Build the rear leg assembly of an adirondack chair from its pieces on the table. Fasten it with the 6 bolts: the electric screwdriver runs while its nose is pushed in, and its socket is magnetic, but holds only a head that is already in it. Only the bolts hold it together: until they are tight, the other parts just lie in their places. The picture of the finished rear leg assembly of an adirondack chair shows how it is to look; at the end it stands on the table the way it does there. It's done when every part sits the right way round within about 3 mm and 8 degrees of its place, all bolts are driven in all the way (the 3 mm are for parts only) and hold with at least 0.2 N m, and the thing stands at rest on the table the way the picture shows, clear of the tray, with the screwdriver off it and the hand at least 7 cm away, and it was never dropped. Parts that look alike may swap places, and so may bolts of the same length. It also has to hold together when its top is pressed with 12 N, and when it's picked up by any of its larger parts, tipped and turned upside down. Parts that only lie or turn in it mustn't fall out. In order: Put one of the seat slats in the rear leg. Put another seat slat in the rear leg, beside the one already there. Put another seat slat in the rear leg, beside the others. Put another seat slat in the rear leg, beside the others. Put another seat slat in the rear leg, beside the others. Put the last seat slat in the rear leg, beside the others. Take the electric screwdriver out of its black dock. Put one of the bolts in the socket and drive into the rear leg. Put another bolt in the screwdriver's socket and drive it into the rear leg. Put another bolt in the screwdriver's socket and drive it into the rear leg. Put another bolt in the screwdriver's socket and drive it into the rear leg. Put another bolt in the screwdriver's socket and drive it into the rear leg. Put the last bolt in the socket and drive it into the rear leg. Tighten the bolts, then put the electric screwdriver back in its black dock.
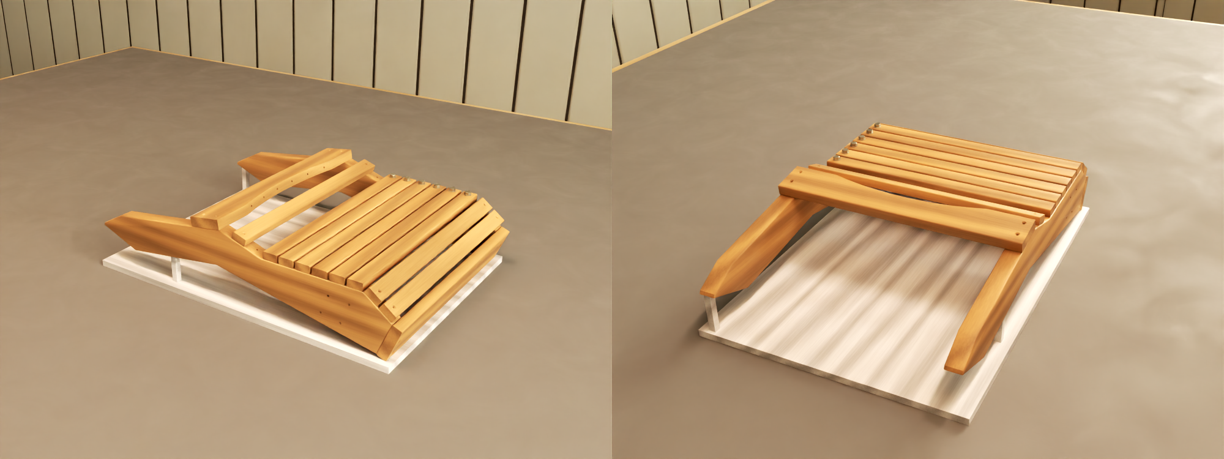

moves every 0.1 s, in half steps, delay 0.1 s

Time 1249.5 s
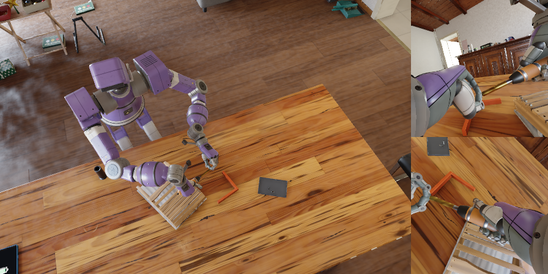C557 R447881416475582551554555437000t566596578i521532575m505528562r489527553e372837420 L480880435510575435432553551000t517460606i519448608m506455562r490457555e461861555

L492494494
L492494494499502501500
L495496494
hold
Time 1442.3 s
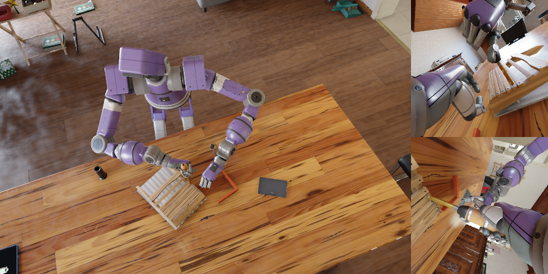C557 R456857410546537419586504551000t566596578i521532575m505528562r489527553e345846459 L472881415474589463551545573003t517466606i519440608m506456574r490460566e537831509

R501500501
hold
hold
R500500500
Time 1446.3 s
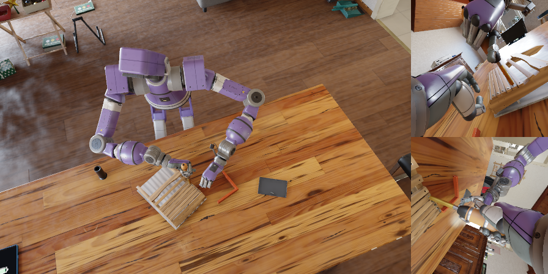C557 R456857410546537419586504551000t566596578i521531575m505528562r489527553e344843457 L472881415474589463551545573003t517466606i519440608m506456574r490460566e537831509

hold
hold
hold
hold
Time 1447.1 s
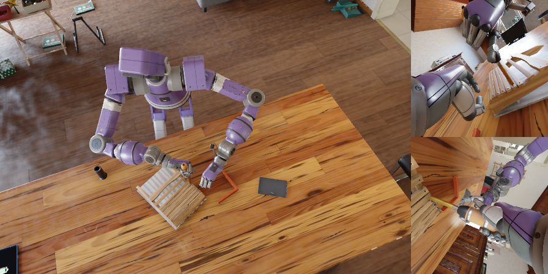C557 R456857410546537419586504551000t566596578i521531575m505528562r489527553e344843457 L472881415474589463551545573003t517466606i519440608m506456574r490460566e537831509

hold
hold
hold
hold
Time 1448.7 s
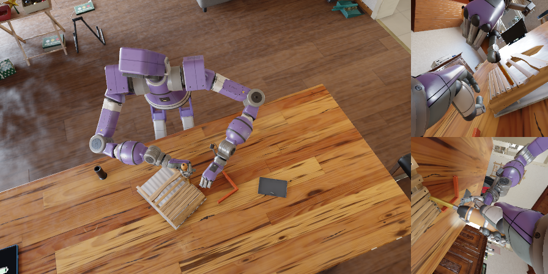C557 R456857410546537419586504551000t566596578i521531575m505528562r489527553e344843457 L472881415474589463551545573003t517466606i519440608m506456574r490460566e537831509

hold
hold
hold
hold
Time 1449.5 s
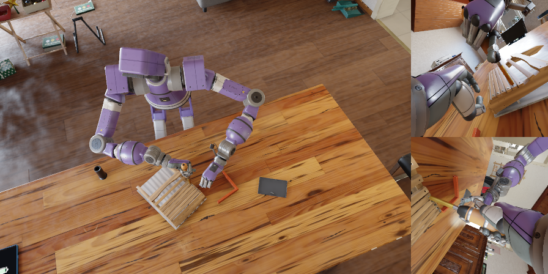C557 R456857410546537419586504551000t566596578i521531575m505528562r489527553e344843457 L472881415474589463551545573003t517466606i519440608m506456574r490460566e537831509

hold
hold
hold
hold
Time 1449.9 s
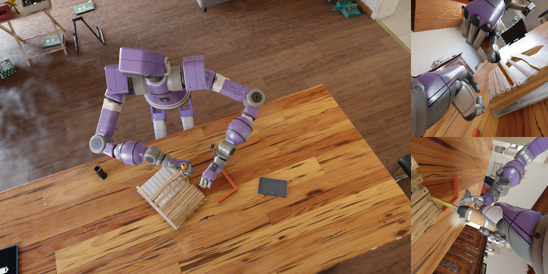C557 R456857410546537419586504551000t566596578i521531575m505528562r489527553e344843457 L472881415474589463551545573003t517466606i519440608m506456574r490460566e537831509

hold
hold
hold
hold
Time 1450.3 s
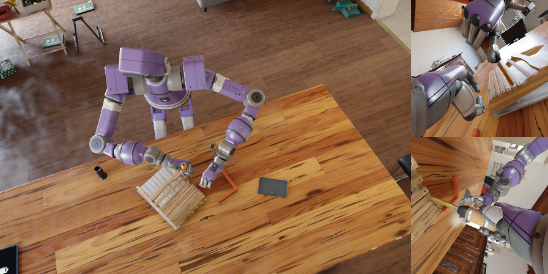C557 R456857410546537419586504551000t566596578i521531575m505528562r489527553e344843457 L472881415474589463551545573003t517466606i519440608m506456574r490460566e537831509

hold
hold
hold
hold
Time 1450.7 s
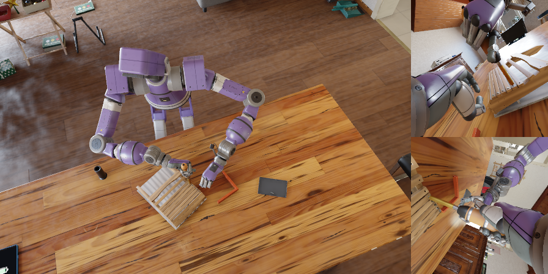C557 R456857410546537419586504551000t566596578i521531575m505528562r489527553e344843457 L472881415474589463551545573003t517466606i519440608m506456574r490460566e537831509

hold
hold
hold
hold
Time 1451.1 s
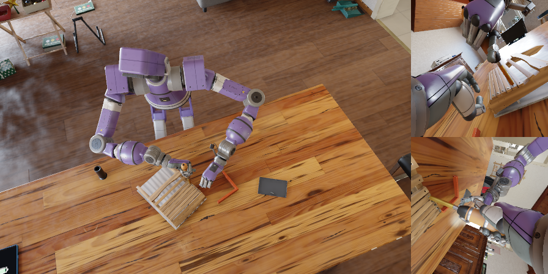C557 R456857410546537419586504551000t566596578i521531575m505528562r489527553e344843457 L472881415474589463551545573003t517466606i519440608m506456574r490460566e537831509

hold
hold
hold
hold
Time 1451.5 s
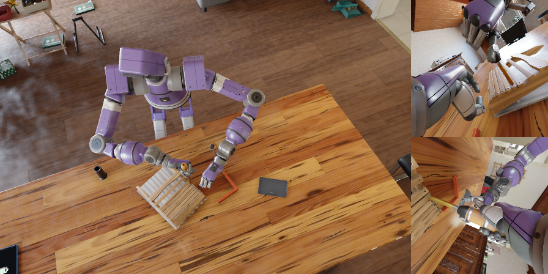C557 R456857410546537419586504551000t566596578i521531575m505528562r489527553e344843457 L472881415474589463551545573003t517466606i519440608m506456574r490460566e537831509

hold
hold
hold
hold
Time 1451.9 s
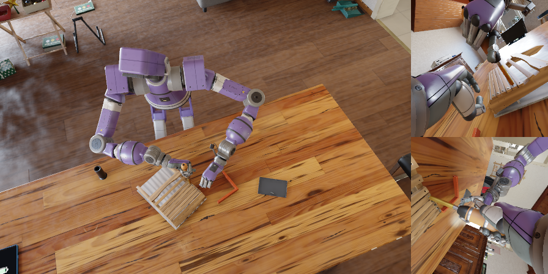C557 R456857410546537419586504551000t566596578i521531575m505528562r489527553e344843457 L472881415474589463551545573003t517466606i519440608m506456574r490460566e537831509

hold
hold
hold
hold
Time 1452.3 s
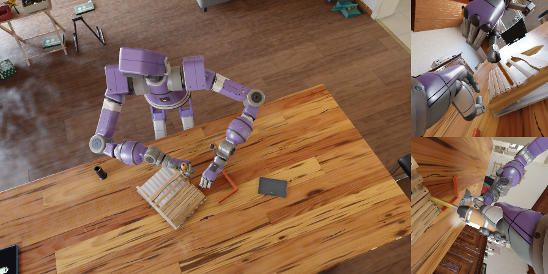C557 R456857410546537419586504551000t566596578i521531575m505528562r489527553e344843457 L472881415474589463551545573003t517466606i519440608m506456574r490460566e537831509

hold
hold
hold
hold
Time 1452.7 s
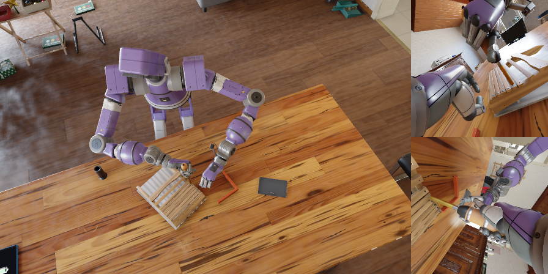C557 R456857410546537419586504551000t566596578i521531575m505528562r489527553e344843457 L472881415474589463551545573003t517466606i519440608m506456574r490460566e537831509

hold
hold
hold
hold
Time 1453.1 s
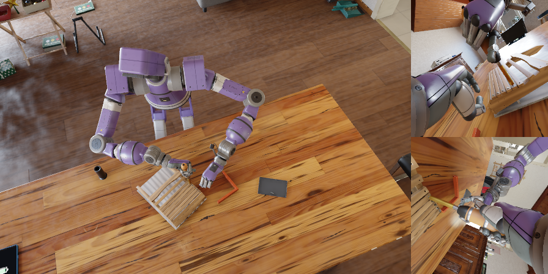C557 R456857410546537419586504551000t566596578i521531575m505528562r489527553e344843457 L472881415474589463551545573003t517466606i519440608m506456574r490460566e537831509

hold
hold
hold
hold
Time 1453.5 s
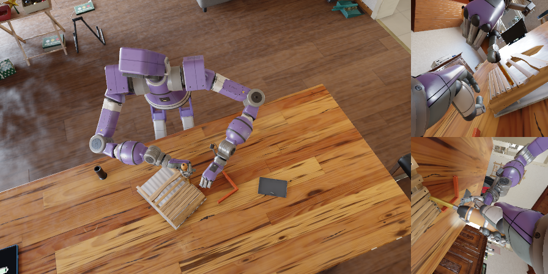C557 R456857410546537419586504551000t566596578i521531575m505528562r489527553e344843457 L472881415474589463551545573003t517466606i519440608m506456574r490460566e537831509

hold
hold
hold
hold
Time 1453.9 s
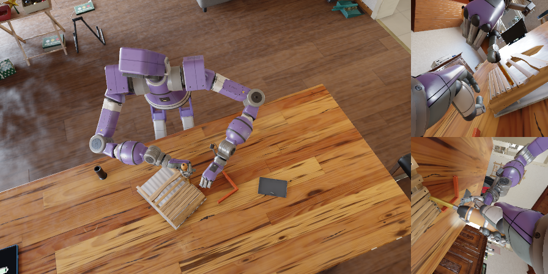C557 R456857410546537419586504551000t566596578i521531575m505528562r489527553e344843457 L472881415474589463551545573003t517466606i519440608m506456574r490460566e537831509

hold
hold
hold
hold
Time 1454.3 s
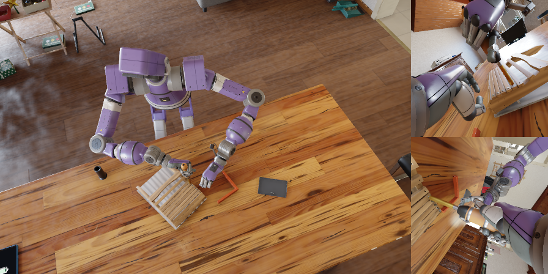C557 R456857410546537419586504551000t566596578i521531575m505528562r489527553e344843457 L472881415474589463551545573003t517466606i519440608m506456574r490460566e537831509

hold
hold
hold
hold
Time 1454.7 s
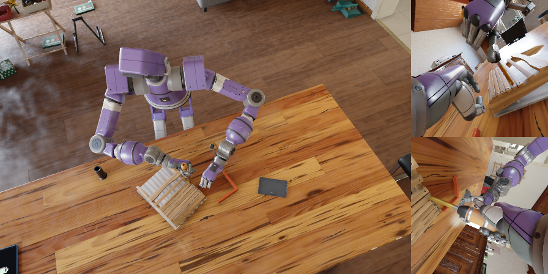C557 R456857410546537419586504551000t566596578i521531575m505528562r489527553e344843457 L472881415474589463551545573003t517466606i519440608m506456574r490460566e537831509

hold
hold
hold
hold
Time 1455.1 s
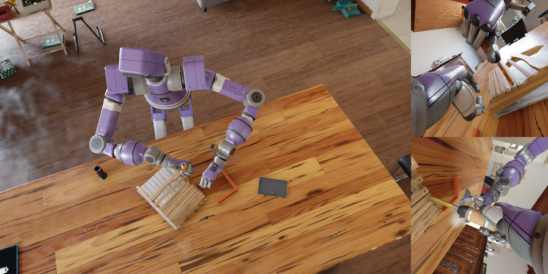C557 R456857410546537419586504551000t566596578i521531575m505528562r489527553e344843457 L472881415474589463551545573003t517466606i519440608m506456574r490460566e537831509

hold
hold
hold
hold
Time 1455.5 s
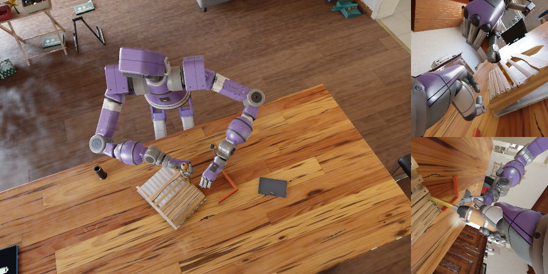C557 R456857410546537419586504551000t566596578i521531575m505528562r489527553e344843457 L472881415474589463551545573003t517466606i519440608m506456574r490460566e537831509

hold
hold
hold
hold
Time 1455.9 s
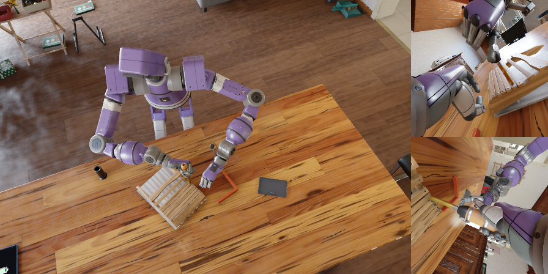C557 R456857410546537419586504551000t566596578i521531575m505528562r489527553e344843457 L472881415474589463551545573003t517466606i519440608m506456574r490460566e537831509

hold
hold
hold
hold
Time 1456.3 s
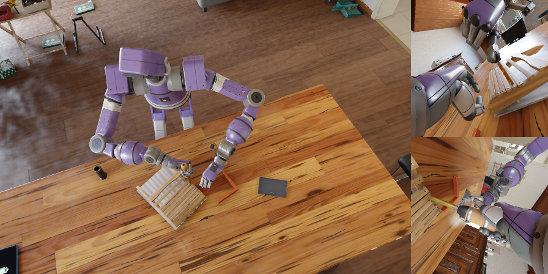C557 R456857410546537419586504551000t566596578i521531575m505528562r489527553e344843457 L472881415474589463551545573003t517466606i519440608m506456574r490460566e537831509

hold
hold
hold
hold
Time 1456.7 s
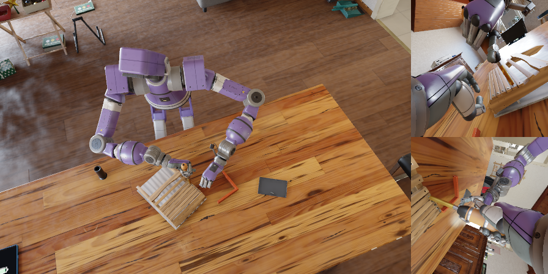C557 R456857410546537419586504551000t566596578i521531575m505528562r489527553e344843457 L472881415474589463551545573003t517466606i519440608m506456574r490460566e537831509

hold
hold
hold
hold
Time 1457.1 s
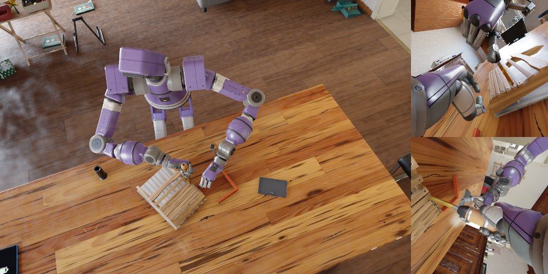C557 R456857410546537419586504551000t566596578i521531575m505528562r489527553e344843457 L472881415474589463551545573003t517466606i519440608m506456574r490460566e537831509

R500500500501500501500
hold
R503500500
R503500500501500501500
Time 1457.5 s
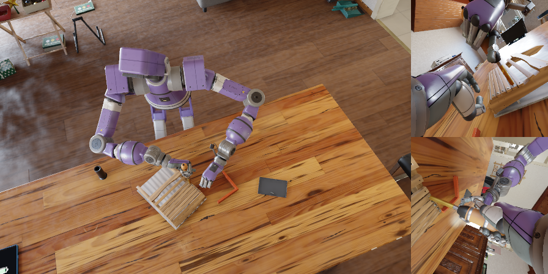C557 R456857410546537419586504551000t566596578i521532575m505528562r489527553e344843457 L472881415474589463551545573003t517466606i519440608m506456574r490460566e537831509

hold
R501500499501500501500
hold
hold
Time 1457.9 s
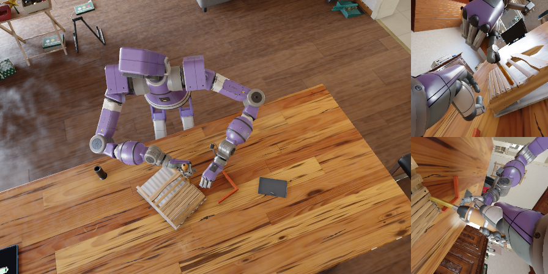C557 R457857410546538419586504551000t566596578i521531575m505528562r489527553e345842457 L472881415474589463551545573003t517466606i519440608m506456574r490460566e537831509

hold
hold
hold
hold
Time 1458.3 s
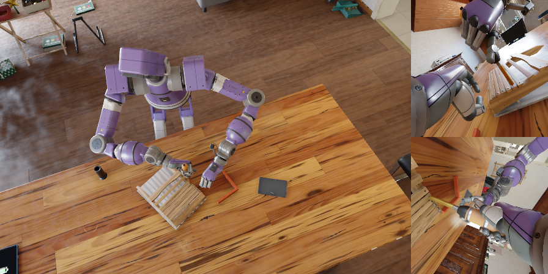C557 R457857410545538419586504551000t566596578i521531575m505528562r489527553e345842457 L472881415474589463551545573003t517466606i519440608m506456574r490460566e537831509

hold
hold
hold
hold
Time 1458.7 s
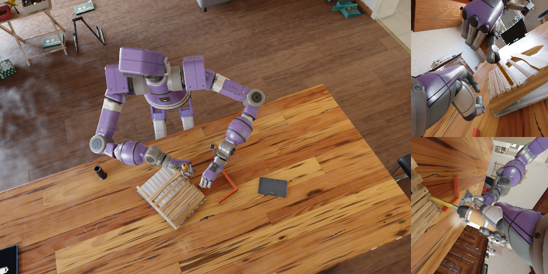C557 R457857410545538419586504551000t566596578i521531575m505528562r489527553e345842457 L472881415474589463551545573003t517466606i519440608m506456574r490460566e537831509

hold
hold
hold
hold
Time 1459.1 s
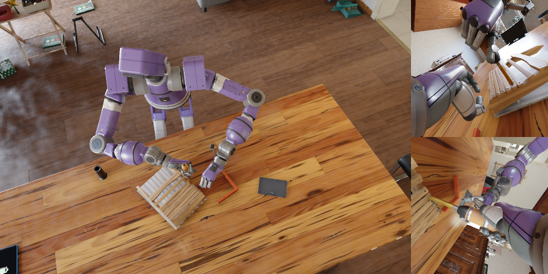C557 R457857410545538419586504551000t566596578i521531575m505528562r489527553e345842457 L472881415474589463551545573003t517466606i519440608m506456574r490460566e537831509

hold
hold
hold
hold
